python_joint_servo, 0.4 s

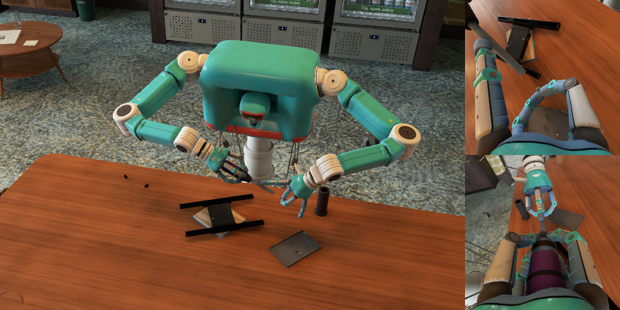R joints 60 41 -56 107 97 -41 117, 424 34 191, -1 88 -47, 56 -39 -73, 22, tips 0 -15 122, 18 0 122, 0 21 122, -18 0 122. L joints 49 64 -51 111 -78 58 -134, 424 172 111, 0 -64 -77, -100 0 0, 0, tips 0 5 110, 89 0 114, 0 -6 110, -84 0 117. Torso joints 399. Base. Camera 1628 324 1156, -78 -21 -58, -27 96 1
right.servo_j([1.053, 0.713, -0.984, 1.869, 1.689, -0.715, 2.041])
right.gripper.move(0.022)
right.move_thumb(0.000, -0.015, 0.122)
right.move_index(0.018, 0.000, 0.122)
right.move_middle(0.000, 0.021, 0.122)
right.move_ring(-0.018, 0.000, 0.122)
left.servo_j([0.855, 1.114, -0.897, 1.936, -1.368, 1.020, -2.345])
left.gripper.move(0.000)
left.move_thumb(0.000, 0.005, 0.110)
left.move_index(0.089, 0.000, 0.114)
left.move_middle(0.000, -0.006, 0.110)
left.move_ring(-0.084, 0.000, 0.117)
torso.move(0.399)
base.move(0.000, 0.000, 0.000)

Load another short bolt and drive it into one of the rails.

right.servo_j([1.068, 0.661, -1.012, 1.833, 1.655, -0.699, 2.102])
right.gripper.move(0.007)
right.move_thumb(0.001, 0.003, 0.112)
right.move_index(-0.020, 0.008, 0.086)
right.move_middle(0.001, -0.020, 0.083)
right.move_ring(0.016, 0.009, 0.097)
left.servo_j([0.855, 1.114, -0.897, 1.937, -1.368, 1.019, -2.344])
left.move_thumb(0.000, 0.003, 0.109)
left.move_index(0.090, 0.000, 0.114)
left.move_middle(0.000, -0.003, 0.108)
